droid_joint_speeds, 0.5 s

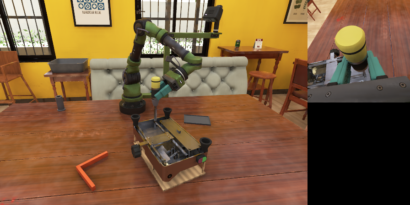R joints -26 21 19 101 -92 118 -86, 353 99 241, 22 -80 -56, -97 -26 0, 38. Camera 1075 -5 535, -90 12 -42, 13 99 1

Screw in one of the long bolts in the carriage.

[-0.01, 0.01, 0.00, 0.00, 0.00, 0.00, 0.01, 1.00]
